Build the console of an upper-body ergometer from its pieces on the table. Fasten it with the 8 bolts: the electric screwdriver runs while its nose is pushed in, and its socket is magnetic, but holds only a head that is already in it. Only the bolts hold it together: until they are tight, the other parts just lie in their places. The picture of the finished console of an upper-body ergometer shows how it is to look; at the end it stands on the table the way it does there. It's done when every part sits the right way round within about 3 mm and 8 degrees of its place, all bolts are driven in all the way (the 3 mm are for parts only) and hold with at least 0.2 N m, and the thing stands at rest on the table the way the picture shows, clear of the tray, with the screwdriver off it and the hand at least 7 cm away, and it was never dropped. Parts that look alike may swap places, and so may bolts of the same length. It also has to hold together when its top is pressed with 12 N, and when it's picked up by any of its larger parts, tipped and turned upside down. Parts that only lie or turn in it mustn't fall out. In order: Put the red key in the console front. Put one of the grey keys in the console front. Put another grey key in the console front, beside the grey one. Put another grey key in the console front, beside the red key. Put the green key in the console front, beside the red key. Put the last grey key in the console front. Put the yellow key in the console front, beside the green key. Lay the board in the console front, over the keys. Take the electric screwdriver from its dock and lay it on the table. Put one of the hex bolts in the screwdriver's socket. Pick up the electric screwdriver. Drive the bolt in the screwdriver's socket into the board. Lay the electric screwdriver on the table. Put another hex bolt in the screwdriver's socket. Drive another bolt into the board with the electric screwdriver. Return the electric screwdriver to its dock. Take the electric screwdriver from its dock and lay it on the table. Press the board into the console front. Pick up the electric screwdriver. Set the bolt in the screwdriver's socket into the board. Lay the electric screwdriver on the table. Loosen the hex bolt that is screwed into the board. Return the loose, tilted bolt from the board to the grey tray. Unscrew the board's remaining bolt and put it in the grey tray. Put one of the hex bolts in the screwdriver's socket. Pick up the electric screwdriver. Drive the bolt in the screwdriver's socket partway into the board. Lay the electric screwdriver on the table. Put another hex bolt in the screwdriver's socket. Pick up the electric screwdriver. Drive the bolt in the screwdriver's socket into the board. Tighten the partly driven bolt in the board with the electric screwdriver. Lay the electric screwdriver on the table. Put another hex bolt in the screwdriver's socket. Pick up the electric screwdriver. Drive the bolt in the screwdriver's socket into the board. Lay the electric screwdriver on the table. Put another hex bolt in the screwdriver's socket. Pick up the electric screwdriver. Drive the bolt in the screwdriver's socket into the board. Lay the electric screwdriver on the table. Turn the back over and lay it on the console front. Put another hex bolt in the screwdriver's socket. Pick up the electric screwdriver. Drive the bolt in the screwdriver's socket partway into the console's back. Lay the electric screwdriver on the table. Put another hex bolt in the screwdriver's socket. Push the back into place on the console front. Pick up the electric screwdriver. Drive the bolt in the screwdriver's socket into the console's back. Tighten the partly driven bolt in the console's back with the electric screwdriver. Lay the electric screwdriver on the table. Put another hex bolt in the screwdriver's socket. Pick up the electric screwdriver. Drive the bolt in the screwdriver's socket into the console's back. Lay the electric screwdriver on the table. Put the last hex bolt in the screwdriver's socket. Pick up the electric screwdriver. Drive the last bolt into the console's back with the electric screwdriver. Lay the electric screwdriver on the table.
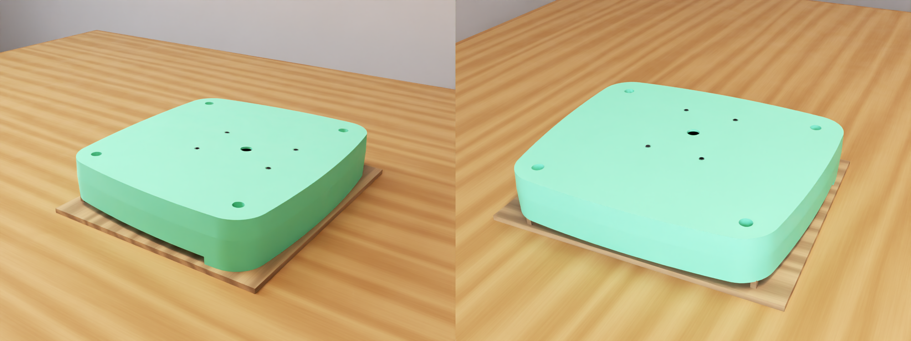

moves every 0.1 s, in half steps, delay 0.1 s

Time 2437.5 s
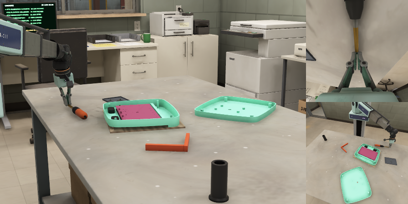C513 R406613718502597523414513451002e398550681

R498500501
hold
hold
hold
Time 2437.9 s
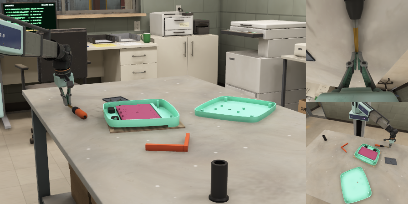C513 R406613718502597523413513452002e398550681

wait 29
R500500500500500500514
R500500500500500500505
hold
R500500500
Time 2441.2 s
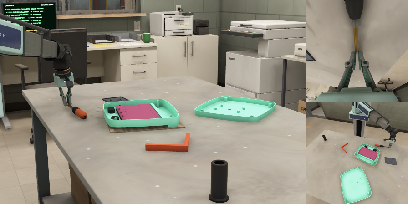C513 R405613718502597523413513452007e398550681

hold
hold
R500492500
R501476502
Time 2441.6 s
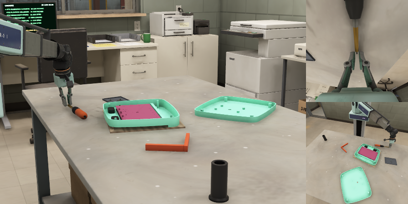C513 R405613718502597523413513452011e398550681

R505464492498500501510
R515464473492502501500
R531476443486502501522
R548490415477502502500
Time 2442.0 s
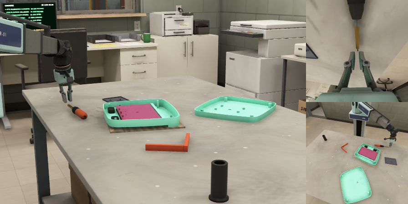C513 R406609717502598522413512451011e399546680

R559498393475502503533
R563498385474502504500
R555498395475502503537
R543498419479502502500
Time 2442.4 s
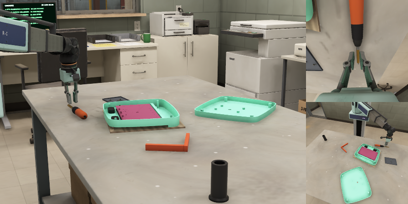C513 R415607700500600508413504451026e407543672

R526498447486502501500
R513500473
hold
R502500499
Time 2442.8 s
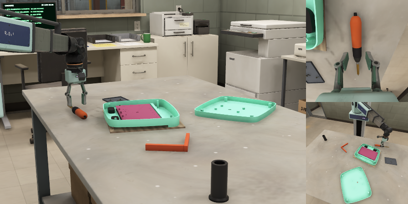C513 R421606688499600499412498452048e412543666

hold
hold
R500500500
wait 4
R500504500
R500512500
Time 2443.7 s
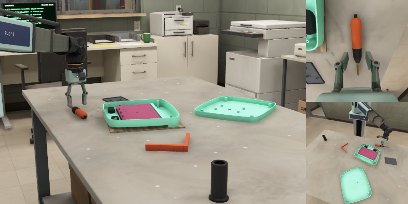C513 R421606688499600498412498452048e413543666

R501524502
R500534500
R500540500
R499538498
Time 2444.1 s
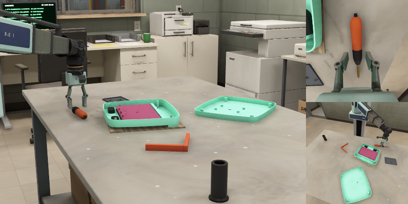C513 R422610688499600498412498452048e413546666

R498530501
R498518501
R500508500
hold
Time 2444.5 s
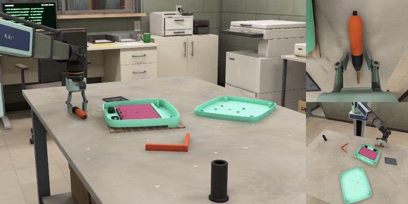C513 R421615688499600498412498452048e412550666

R500500500500500500460
R500500500500500500460
R500500500500500500460
R500500500500500500460
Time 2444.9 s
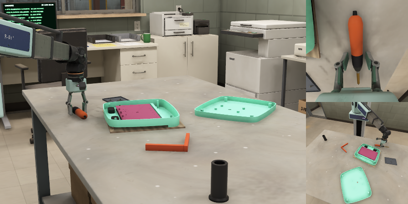C513 R421616688499600498412498452041e412551666

hold
hold
hold
hold
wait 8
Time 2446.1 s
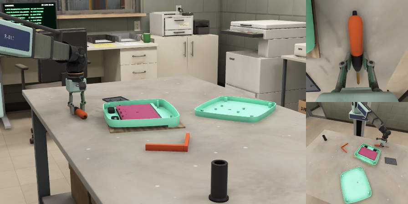C513 R421616688499600498412498452029e412551666

hold
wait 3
R500498500
R500482500
R501462502499500498500
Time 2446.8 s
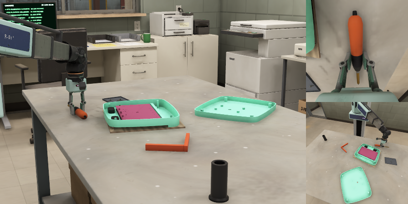C513 R421616688499600498412498452029e412551666

R512438504493498494500
R528426506486494486500
R556428510473488474500
R578436513462484463500
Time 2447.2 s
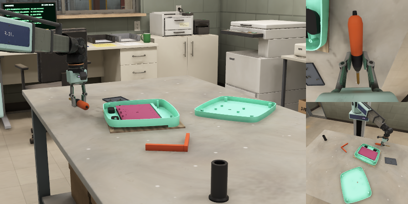C513 R424605689504600493413500450029e412543669

R595442517455482455500
R602446518453480452500
R604444519453480450500
R605442521451480451500
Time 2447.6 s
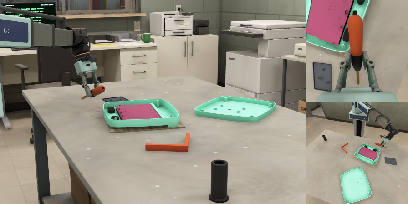C513 R441595691531591471421508440029e414539683

R605440521451480451500
R605440521451478451500
R600442521451478451500
R599442522451478451500
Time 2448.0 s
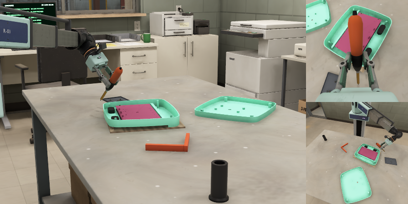C513 R460585694559566454432510428029e416541697

R599442522453478450500
R602442525453478450500
R602442525451478451500
R596446527451480452500
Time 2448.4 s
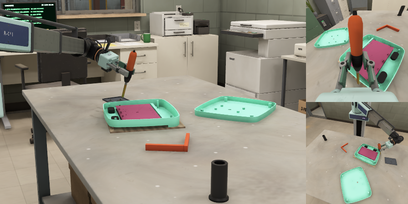C513 R477574698580532449444506417029e421550704

R579470521461484460500
R554496513471486470500
R530522505483492483500
R515532500492496490500
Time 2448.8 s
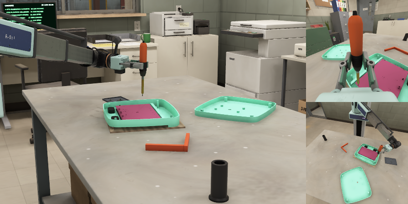C513 R490569702588502453453499412029e428561707

R506526500
hold
hold
hold
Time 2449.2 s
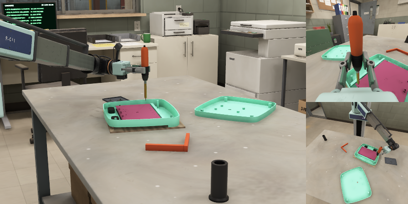C513 R491573702588499453453498412029e430568706

hold
hold
hold
hold
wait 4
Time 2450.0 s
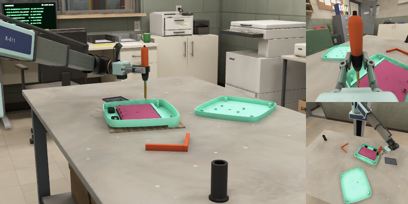C513 R491573702588499453453498412029e430568706

hold
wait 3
R499502498
R497506499
R497510499
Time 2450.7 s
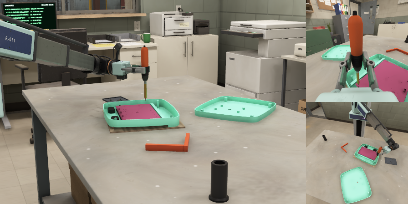C513 R491573702588499453453498412029e430568706

R498512501
R500512500
R499512498
R499510498
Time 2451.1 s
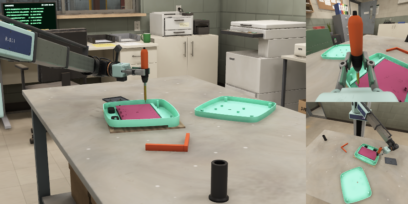C513 R491575702588499453453498412029e430569706

R499510498
R500508500
R500506500
R500504500
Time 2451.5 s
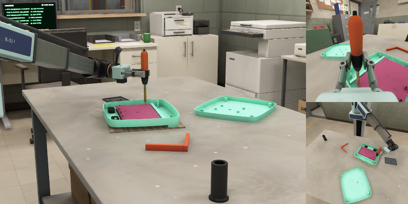C513 R491577702588499453453498412029e430571706

R500506500
R500500500
hold
hold
hold
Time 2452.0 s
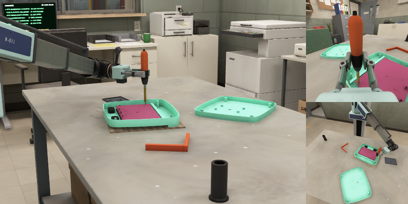C513 R491577702588499453453499412029e430571706

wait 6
R501500502
hold
hold
R498500501
R497498499
R497498497
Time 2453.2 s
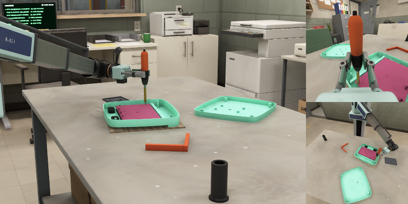C513 R491577702588499453453498412029e430571707

hold
R499500496
hold
R500502496
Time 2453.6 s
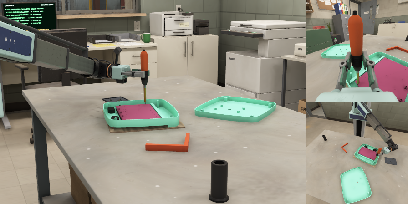C513 R491577702588499453453499412029e429571706

R501502497498500501500
R504502499
hold
hold
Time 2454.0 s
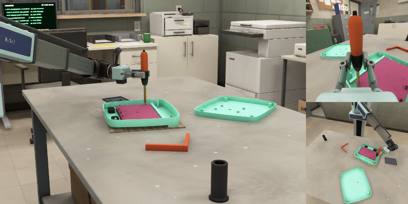C513 R491578702589499454454499411029e429572706

R503500501
R501502502
hold
R498502501
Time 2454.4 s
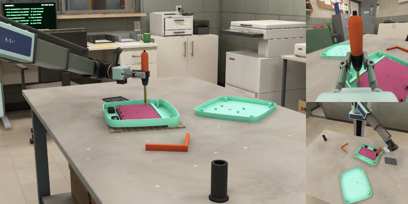C513 R491578702589499453453498411029e430572706

hold
R499500498
R499500498
hold
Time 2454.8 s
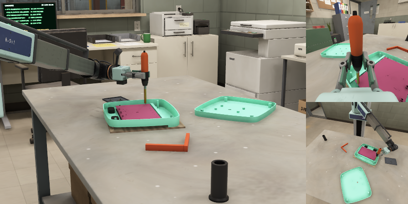C513 R491579702589499454454498411029e430572706

R499500498
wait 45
R500500500
hold
hold
R500500500
hold
hold
hold
hold
hold
hold
hold
hold
hold
